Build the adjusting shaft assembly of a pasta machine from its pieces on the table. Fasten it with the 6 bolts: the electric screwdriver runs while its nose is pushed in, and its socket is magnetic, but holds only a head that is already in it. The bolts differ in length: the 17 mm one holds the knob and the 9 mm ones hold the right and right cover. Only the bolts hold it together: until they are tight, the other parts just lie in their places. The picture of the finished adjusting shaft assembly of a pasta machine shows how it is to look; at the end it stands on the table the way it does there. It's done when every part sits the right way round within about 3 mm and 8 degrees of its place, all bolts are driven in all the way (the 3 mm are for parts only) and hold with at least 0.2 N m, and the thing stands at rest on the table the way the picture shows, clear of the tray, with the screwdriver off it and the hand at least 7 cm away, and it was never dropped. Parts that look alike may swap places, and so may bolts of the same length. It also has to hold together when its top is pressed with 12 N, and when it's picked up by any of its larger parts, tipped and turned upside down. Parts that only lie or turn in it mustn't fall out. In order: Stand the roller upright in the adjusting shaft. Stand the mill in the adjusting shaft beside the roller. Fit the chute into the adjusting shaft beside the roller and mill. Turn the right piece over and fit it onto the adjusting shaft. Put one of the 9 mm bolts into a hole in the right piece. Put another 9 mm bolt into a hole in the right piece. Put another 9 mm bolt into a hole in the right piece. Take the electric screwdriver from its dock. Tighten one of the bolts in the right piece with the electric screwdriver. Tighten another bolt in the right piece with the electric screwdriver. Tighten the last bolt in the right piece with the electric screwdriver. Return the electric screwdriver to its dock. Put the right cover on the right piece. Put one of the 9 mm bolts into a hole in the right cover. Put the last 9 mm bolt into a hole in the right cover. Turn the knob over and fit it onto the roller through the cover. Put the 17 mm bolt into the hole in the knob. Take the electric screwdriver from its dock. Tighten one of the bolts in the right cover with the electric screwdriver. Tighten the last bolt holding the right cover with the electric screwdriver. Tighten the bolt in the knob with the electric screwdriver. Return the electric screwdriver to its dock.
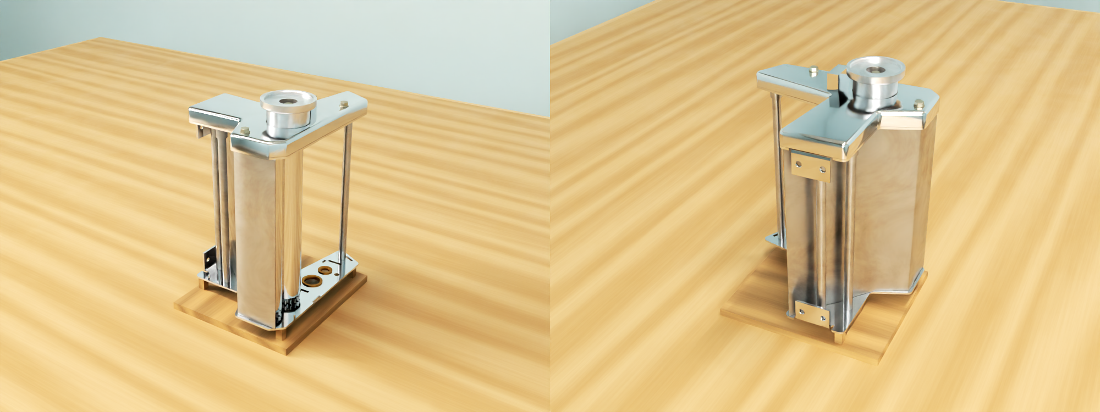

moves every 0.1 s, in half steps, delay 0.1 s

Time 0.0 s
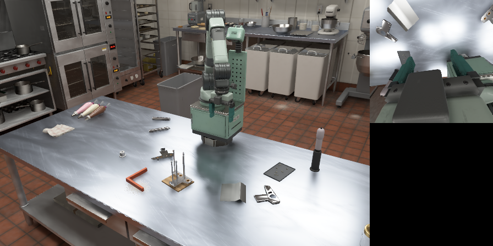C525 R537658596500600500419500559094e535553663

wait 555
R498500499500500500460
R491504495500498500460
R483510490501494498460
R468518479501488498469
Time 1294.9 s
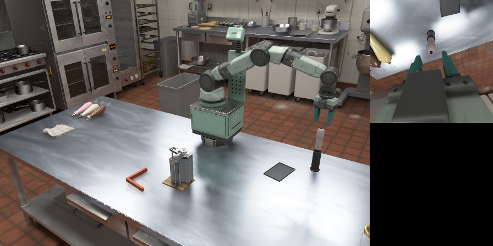C525 R659668595499600499433500574052e592592638

hold
hold
hold
hold
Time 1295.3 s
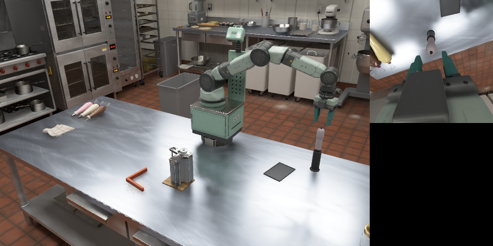C525 R659668595499600499433500574052e592592638

done
